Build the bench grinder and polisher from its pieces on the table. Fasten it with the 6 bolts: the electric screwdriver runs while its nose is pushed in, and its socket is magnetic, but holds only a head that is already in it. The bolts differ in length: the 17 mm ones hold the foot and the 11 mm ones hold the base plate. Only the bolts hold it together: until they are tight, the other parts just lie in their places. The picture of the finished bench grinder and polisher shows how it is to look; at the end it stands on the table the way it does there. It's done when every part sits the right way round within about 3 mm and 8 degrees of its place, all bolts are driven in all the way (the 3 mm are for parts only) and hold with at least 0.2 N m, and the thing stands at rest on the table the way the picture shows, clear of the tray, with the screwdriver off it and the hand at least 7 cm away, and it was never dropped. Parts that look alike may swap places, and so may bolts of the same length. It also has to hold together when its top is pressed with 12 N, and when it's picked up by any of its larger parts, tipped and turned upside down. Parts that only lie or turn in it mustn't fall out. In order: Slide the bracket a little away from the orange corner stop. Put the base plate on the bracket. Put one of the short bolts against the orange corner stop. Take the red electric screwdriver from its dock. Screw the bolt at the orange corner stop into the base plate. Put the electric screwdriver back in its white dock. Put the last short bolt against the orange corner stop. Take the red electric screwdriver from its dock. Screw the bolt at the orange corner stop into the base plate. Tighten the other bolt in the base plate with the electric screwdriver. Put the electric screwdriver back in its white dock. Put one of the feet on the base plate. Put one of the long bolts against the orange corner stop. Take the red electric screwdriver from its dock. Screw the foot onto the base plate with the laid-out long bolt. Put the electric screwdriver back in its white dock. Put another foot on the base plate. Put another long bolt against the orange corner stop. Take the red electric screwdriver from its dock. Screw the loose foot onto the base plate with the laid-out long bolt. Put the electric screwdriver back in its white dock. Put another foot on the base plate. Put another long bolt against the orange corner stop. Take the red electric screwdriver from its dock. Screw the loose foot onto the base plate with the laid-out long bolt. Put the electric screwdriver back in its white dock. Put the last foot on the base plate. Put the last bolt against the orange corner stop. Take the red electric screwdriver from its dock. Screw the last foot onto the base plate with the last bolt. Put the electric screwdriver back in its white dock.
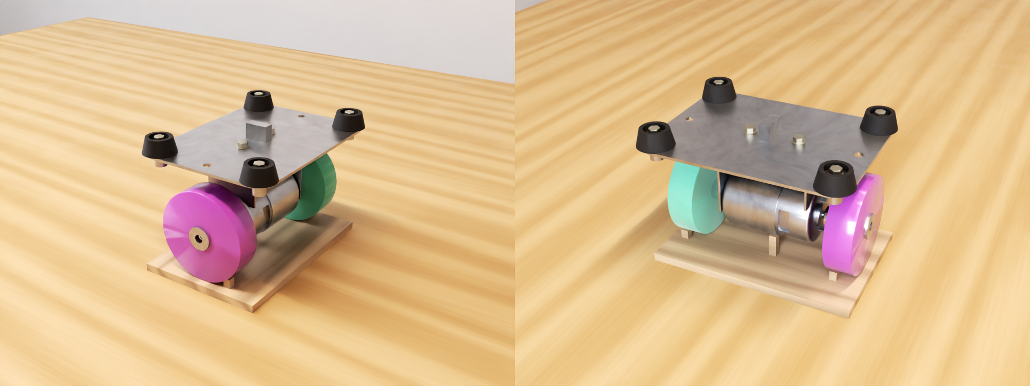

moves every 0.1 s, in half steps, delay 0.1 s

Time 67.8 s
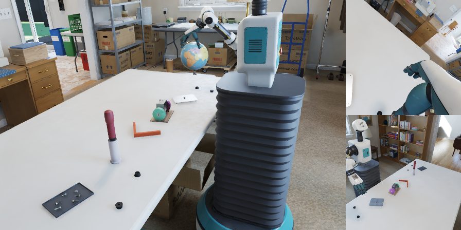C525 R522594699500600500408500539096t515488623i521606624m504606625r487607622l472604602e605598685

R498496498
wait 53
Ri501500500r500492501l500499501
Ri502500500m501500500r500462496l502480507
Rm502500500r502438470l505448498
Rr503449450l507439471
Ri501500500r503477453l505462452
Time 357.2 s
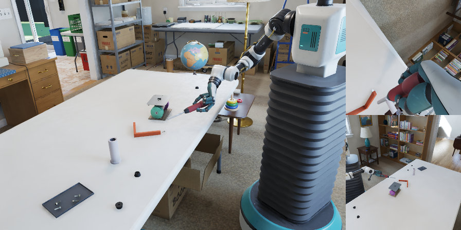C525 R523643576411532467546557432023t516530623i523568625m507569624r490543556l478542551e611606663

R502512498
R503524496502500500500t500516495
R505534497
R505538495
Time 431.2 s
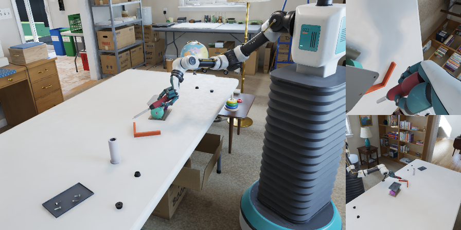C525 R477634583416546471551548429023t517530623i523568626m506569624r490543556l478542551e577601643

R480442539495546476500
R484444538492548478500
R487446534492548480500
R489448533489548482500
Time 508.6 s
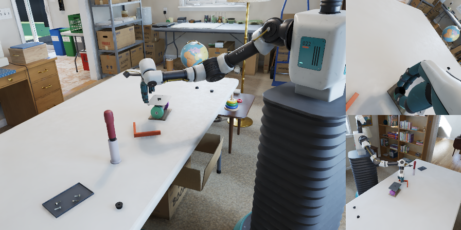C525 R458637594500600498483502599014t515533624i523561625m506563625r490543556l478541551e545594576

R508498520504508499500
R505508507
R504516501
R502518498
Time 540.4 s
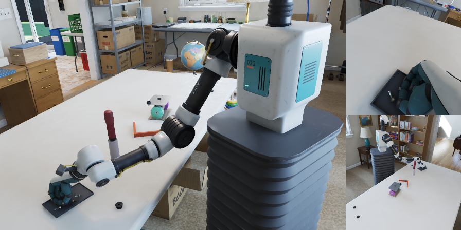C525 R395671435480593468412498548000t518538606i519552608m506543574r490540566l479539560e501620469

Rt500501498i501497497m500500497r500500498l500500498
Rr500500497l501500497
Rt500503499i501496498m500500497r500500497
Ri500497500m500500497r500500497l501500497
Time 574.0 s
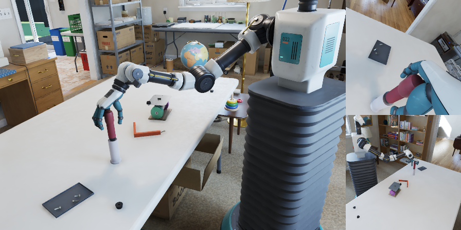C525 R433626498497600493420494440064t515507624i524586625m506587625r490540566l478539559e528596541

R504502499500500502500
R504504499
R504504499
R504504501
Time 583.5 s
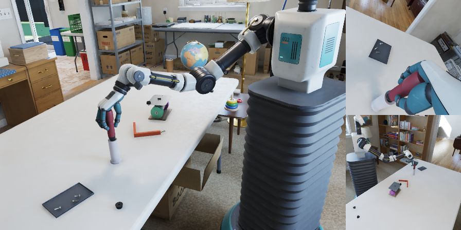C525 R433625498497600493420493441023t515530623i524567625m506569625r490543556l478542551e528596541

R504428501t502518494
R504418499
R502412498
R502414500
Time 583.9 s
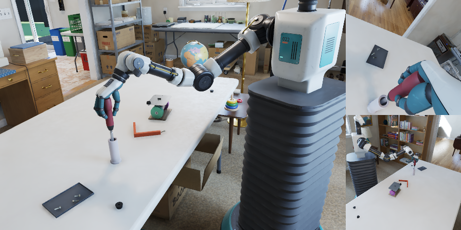C525 R433610498496600493420493441023t516530623i524567625m506569625r490543556l478542551e525592539

R503424505501498504500
R504440509504494509500
R505466515507488514500
R506490520511482518500
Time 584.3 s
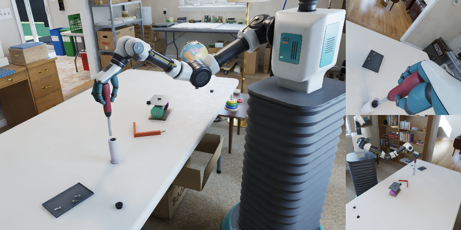C525 R433599500491599495423490437023t516530623i524567625m506569625r490543556l478542551e523589540

R507518526515476526500
R510534533520472533500
R515544536523470535500
R520544535523470535500
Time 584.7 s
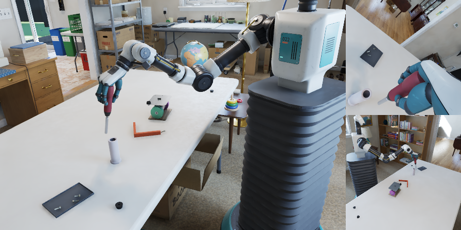C525 R434606507470595505440485422023t516530623i524567625m506569625r490543556l478542551e528599548

R524542533524470533500
R528542532526468532500
R532540531526468532500
R536540532526468532500
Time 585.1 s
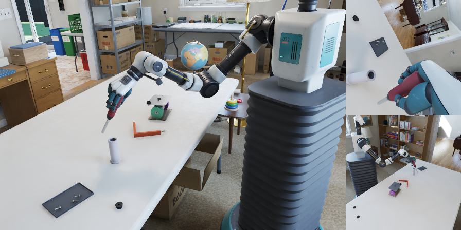C525 R438615514446583512463489408023t516530623i524567625m506569625r490543556l478542551e537610560

R541538531527468530500
R541536529527468528500m499491497
R546536526527468528500
R552536525527466528500
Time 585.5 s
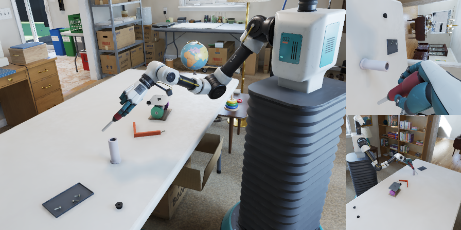C525 R445623520427567512486503401023t517530623i524567625m506569625r490543556l478542551e547617574

R556534524527464528500
R556532524527464526500t500517494
R561534523527464526500
R565534519528464524500
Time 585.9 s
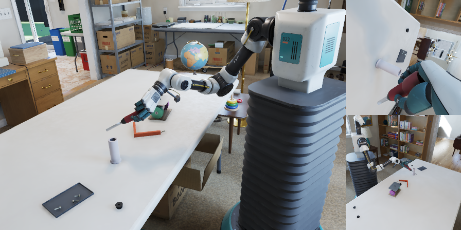C525 R457631525413549502510523403023t517530623i524568625m506569625r490543556l478542551e558618589

R572534519526462524500
R574532519526462524500
R578534520526462522500t499517494
R580534518525462519500
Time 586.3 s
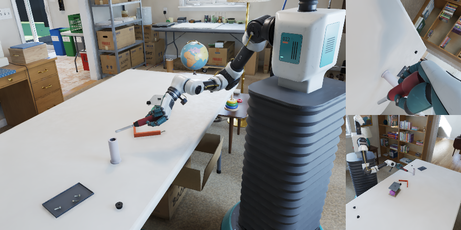C525 R472638529407535486530544415023t517531623i524568625m506569625r490543556l478542551e569615604

R574530515519464516500
R565524511516470513500
R548516506510478510500
R530508502507486507500
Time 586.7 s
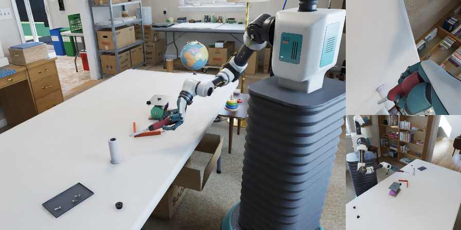C525 R485644531409528469542557429023t516531623i524568625m506569625r490543556l478542551e576609615

R514502501
R504500499502498500500
hold
hold
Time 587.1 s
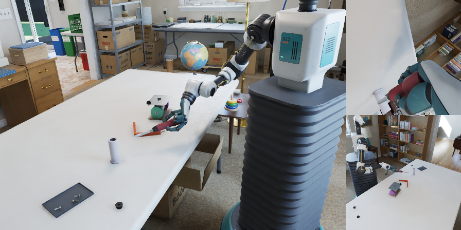C525 R487644531410527467543559431023t516531623i524568625m506569625r490543556l478542551e577608616

hold
hold
B497499500
Rt499517495 B490498500
B479495500
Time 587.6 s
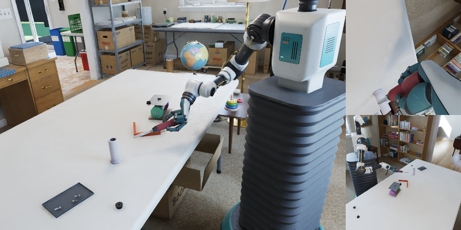C525 R487645532410528467543559431023t516531623i524568625m506569625r490543556l478542551e578608617

B467492500
B458490500
B450489500
B446488500
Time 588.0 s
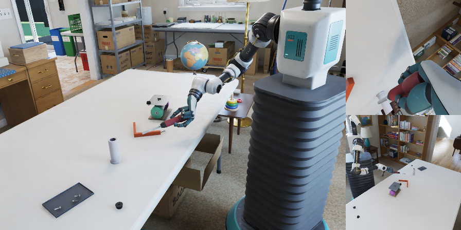C525 R500645546410528467543558431023t515531624i524568625m506570625r490543556l478542551e590607632

B444487501
B444487501
B448488500
B452489500
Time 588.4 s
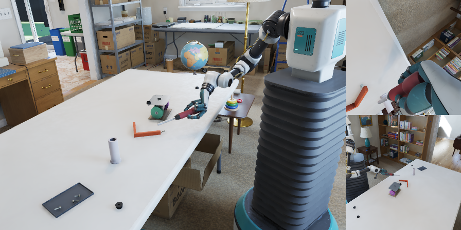C525 R516644565410527467543558431023t515531624i524568625m506570625r490543556l478542551e605608650

B458490500
Rm501490497 B468493500
B479495500
B490498500
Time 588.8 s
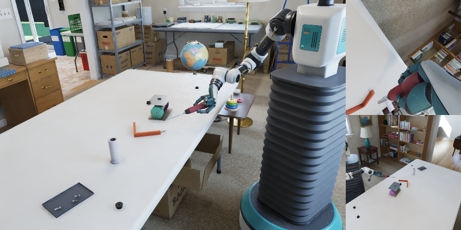C525 R525644576410527467543558431023t515531624i524568625m507570625r490543556l478542551e615608661

hold
hold
hold
Rt501516494
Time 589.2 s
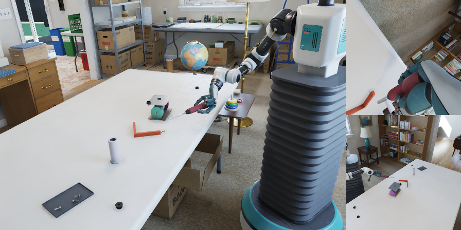C525 R525645576410528467543559431023t515531624i524568625m507570625r490543556l478542551e615608661

hold
hold
hold
hold
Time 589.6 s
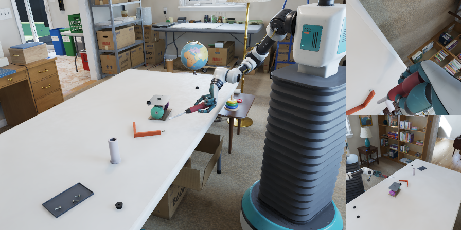C525 R525644576410527467543559431023t515531623i524568625m507570625r490543556l478542551e615608662

hold
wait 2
R502498498
R500508500
R500520500
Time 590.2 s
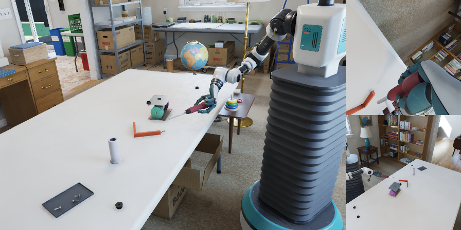C525 R525645576410527467543559431023t515531623i524568625m507570625r490543556l478542551e616608661

R500530500t501516495
R500534500
R500536500502502500500
R502532498
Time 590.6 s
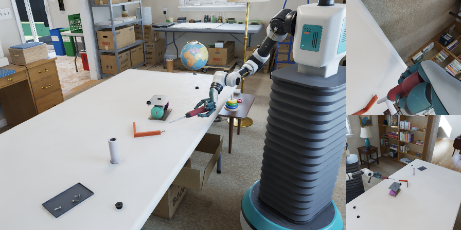C525 R525652577410527467543559431023t516531623i524568625m507570625r490543556l478542551e619613657

R502520498t501517495
R502510498
hold
Rm499490496
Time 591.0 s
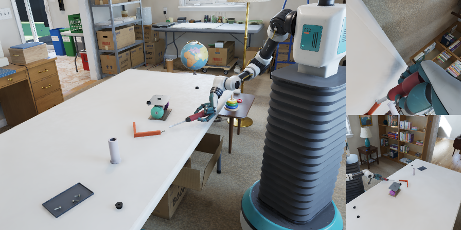C525 R525657577409528468542559431023t516531624i524568625m507570625r490543556l478542551e621615654

Rt502516494
hold
hold
Rt500516495
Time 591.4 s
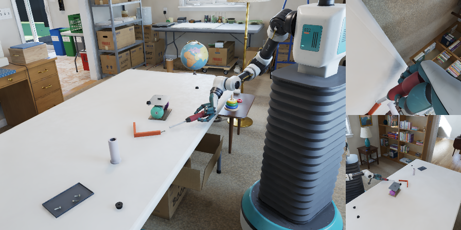C525 R525657577409528468542559431023t517531623i524568625m506569625r490543556l478542551e621615654

hold
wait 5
Rt499516494
hold
hold
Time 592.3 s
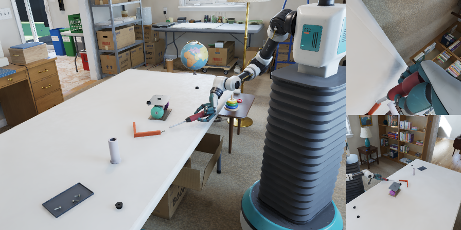C525 R525657577409528468542559431023t517531623i524568625m506570625r490543556l478542551e621615654

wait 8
Rt499516495
hold
hold
hold
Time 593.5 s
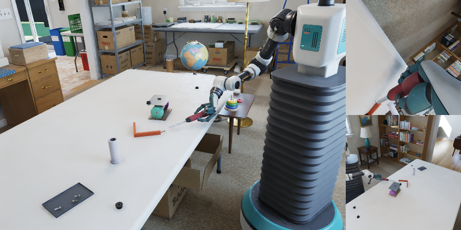C525 R525657577409528468542559431023t516531623i524568625m506570625r490543556l478542551e621615654

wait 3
R500498498
R498502498500498502500
R494506499
R492510498498498502500
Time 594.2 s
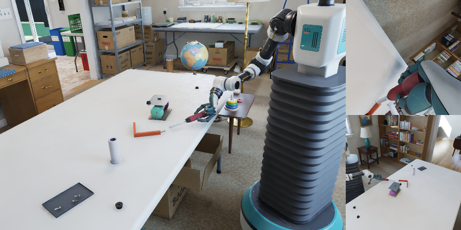C525 R525658577410527467543559432023t516531623i524568625m506570625r490543556l478542551e621615654

R492510498498498502500
R494512499500498502500
R494508499500498502500
hold
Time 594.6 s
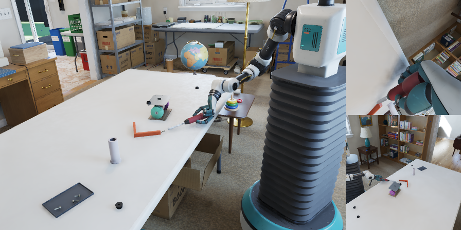C525 R523661577410526466543559432023t516531623i524568625m506570625r490543556l478542551e620616653

R498498498500498500500
hold
hold
hold
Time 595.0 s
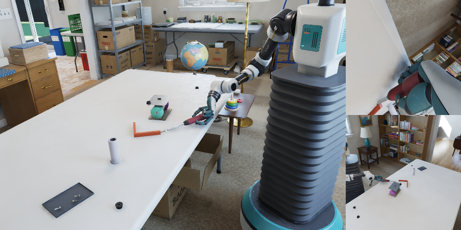C525 R522661577410526465543559432023t516531623i524568625m506570625r490543556l478542551e619616653

hold
hold
hold
hold
hold
hold
Rt501516495
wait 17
R498496498
R495494497500500498500
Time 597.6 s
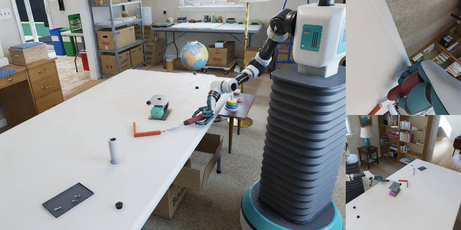C525 R522661577410526465543559432023t516531623i524568625m506570625r490543556l478542551e619616653

R491494496
R491494496
R491496496
R489496496
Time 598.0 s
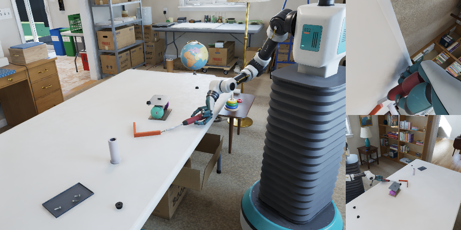C525 R520661576410526465544559432023t516531623i524568625m506570625r490543556l478542551e617616652

R489496494
R491496494
R491496496m500491497
R489496496
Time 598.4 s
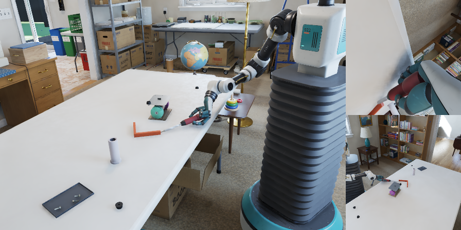C525 R518661575410526465544559432023t516531623i524568625m506570625r490543556l478542551e615617650

R489496496
R491496496
R491496496
R489496496
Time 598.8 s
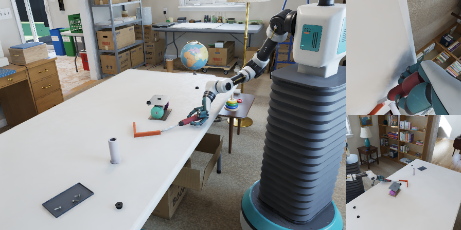C525 R515661575410526465544559432023t516531623i524568625m507570625r490543556l478542551e614617649

R489496496
R491496496500498500500i498491497
R491496496
R491496496i498491498
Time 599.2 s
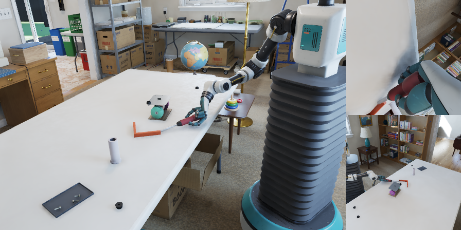C525 R513661574410526464544559432023t516531623i524568625m507570625r490543556l478542551e611617648

R491496496
R491496496
R491494496
R491494496
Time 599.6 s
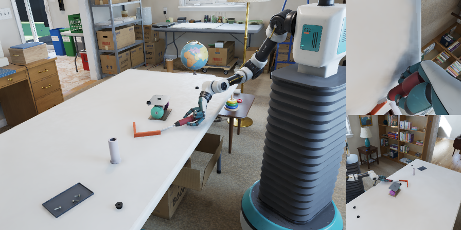C525 R510661574411526464545559432023t516531623i523568625m507570625r490543556l478542551e610618646

R491496496
R491496496500498500500
R491496496
R491496496
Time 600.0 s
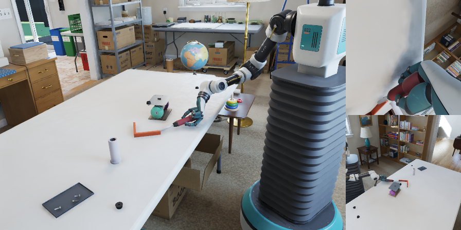C525 R508661573411526463545559433023t516531623i523568625m507570625r490543556l478542551e608618645

R491496496
R491496496
R489496496
R489496496
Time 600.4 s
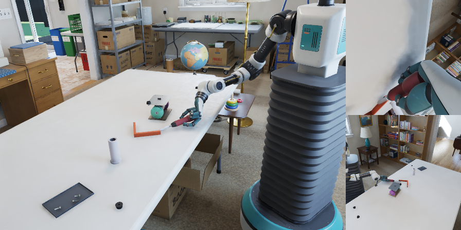C525 R506661573411526463545559433023t516531623i523568625m507570625r490543556l478542551e606618643

R491496496
R491496496500498500500
R491494496
R490494498
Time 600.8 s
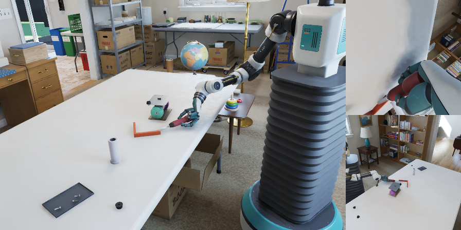C525 R503661572411526462546559433023t516531623i523568625m507570625r490543556l478542551e604618642

R490494498
R490496498
R490496498500498500500
R490496500
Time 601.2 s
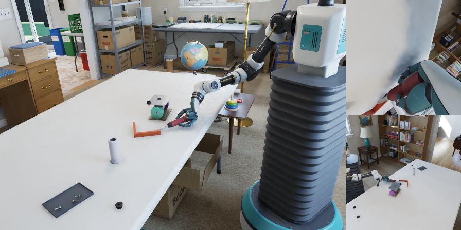C525 R501661572411526462546559433023t516531623i523568625m507570625r490543556l478542551e602618640

R490494500
R492496500500498500500t500517494
R492496500
R490496500
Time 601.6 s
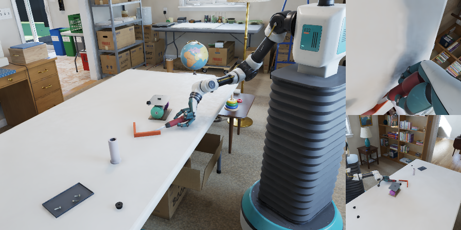C525 R498661572412527461547559434023t516531623i523568625m507570625r490543556l478542551e600617640

R490494498
R490494498500498500500
R492496498
R490496498
